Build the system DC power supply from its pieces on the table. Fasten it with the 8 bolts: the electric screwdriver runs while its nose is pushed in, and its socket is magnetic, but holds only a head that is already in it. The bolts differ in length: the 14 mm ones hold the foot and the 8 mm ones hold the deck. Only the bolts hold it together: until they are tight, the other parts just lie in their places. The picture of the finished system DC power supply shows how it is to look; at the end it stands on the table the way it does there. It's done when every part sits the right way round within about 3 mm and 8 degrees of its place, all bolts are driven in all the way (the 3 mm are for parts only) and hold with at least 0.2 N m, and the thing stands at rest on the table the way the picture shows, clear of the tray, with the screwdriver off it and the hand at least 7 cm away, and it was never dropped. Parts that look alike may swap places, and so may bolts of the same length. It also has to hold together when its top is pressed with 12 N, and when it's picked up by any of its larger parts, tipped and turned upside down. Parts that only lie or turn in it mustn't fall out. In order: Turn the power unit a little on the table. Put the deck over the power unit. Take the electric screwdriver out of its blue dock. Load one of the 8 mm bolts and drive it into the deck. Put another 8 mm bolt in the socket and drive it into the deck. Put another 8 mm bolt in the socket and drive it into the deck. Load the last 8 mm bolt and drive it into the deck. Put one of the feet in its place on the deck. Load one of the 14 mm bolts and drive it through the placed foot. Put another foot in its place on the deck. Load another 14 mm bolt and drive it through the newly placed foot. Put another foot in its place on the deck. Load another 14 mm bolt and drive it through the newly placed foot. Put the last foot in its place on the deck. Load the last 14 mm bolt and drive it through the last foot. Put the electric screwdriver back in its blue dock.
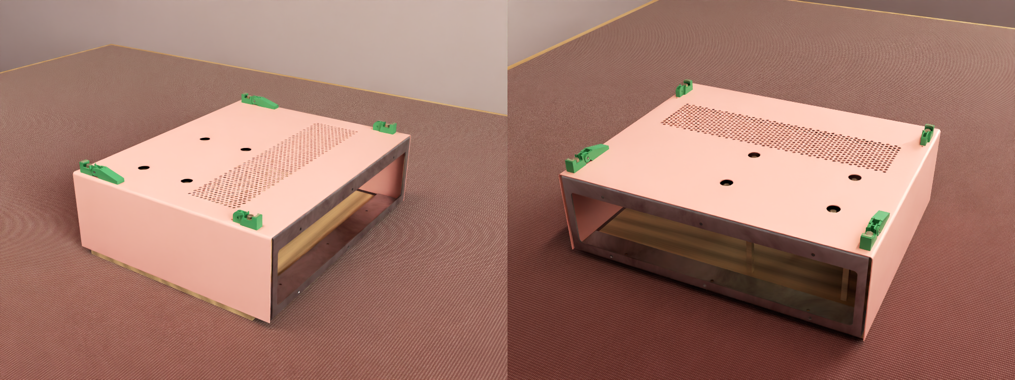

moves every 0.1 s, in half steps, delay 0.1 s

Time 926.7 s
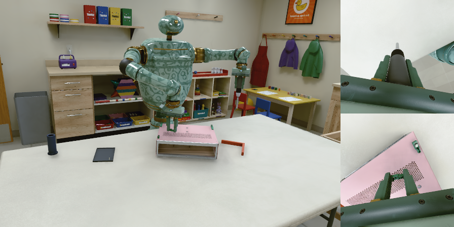C517 R505615549501600498415502552027e445541584 L616578658500600501404499528033e627529730

R514496482498582501500
R516496481500584500500
R516496481499584498500
R516498481499582498500
R516500481500580500500
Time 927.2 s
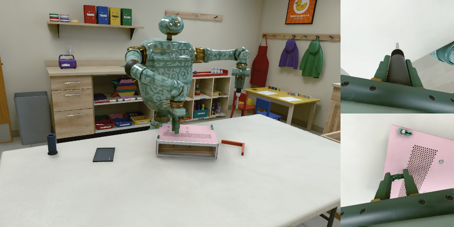C517 R510615544499600498475502597027e452544585 L616578658500600501404499528033e627529730

R513502483500574500500
R509504489500560500500
R506508491500542500500
R501510494498524501500
R499508498497510500500
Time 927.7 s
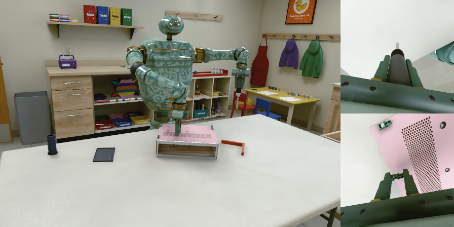C517 R513617541498600499523502597027e458546586 L616578658500600501404499528033e627529730

hold
R498500501502500499500
hold
R501498502500500500500
hold
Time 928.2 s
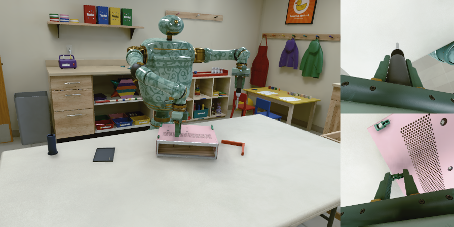C517 R513617541499600498525502597027e458547586 L616578658500600501404499528033e627529730

R498498501
hold
hold
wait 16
B502501505
B507504515
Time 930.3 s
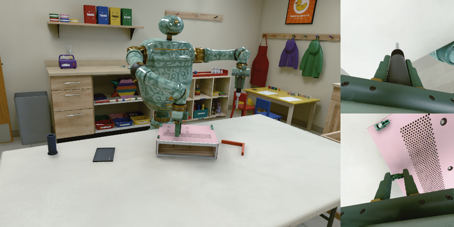C517 R513617541499600498524502597027e459547586 L616578659500600501404500528033e627529731

B513508527
B517510537
B519512543
B520512544
B519511540
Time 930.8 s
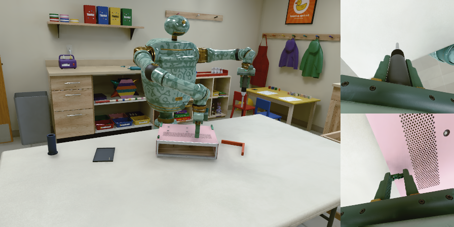C517 R544617541499600498511502599027e484547578 L630578671499600501401499515033e631529744

B515509533
B510507523
hold
hold
hold
